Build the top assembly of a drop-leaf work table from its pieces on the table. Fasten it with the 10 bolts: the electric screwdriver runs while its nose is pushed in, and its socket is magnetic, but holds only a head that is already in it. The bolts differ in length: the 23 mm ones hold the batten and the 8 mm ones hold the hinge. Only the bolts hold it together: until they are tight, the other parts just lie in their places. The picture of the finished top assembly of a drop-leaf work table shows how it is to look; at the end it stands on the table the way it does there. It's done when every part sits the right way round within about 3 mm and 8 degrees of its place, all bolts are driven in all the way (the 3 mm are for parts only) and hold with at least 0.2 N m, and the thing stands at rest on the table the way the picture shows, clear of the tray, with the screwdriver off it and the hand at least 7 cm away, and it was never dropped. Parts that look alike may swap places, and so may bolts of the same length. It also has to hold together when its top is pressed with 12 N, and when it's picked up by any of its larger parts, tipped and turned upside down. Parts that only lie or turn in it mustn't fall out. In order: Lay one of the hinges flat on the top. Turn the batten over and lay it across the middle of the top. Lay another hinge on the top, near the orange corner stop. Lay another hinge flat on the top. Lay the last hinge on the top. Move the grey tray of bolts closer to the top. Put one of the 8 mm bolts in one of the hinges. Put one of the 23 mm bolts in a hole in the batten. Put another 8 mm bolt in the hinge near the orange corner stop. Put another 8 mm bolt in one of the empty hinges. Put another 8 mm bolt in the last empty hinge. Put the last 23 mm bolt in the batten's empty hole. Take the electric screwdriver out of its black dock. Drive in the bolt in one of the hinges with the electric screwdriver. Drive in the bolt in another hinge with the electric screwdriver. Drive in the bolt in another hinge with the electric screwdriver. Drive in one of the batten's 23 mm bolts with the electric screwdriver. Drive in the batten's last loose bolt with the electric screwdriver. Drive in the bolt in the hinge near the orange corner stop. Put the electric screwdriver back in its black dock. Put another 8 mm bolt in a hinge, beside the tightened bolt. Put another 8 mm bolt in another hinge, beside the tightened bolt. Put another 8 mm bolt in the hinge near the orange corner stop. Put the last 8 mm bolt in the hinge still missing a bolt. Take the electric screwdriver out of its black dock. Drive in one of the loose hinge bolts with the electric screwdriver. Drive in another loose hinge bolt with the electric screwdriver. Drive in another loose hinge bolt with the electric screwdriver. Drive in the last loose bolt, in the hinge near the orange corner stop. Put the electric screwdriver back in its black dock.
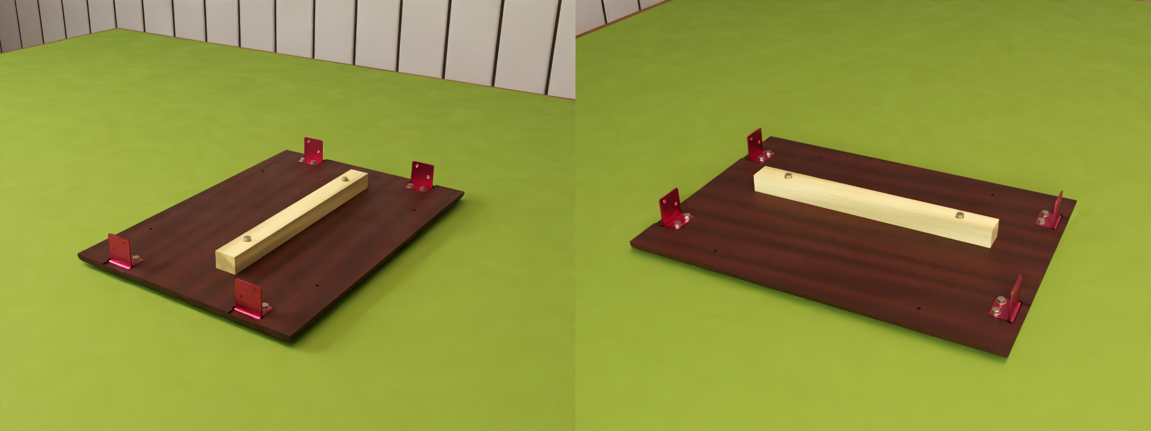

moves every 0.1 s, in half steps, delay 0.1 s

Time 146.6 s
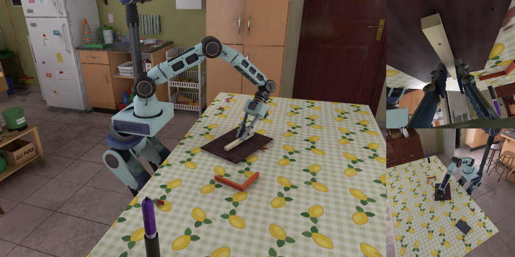C526 R556674577452571449573500432018e519571606

hold
hold
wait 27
R500502500
R500504500
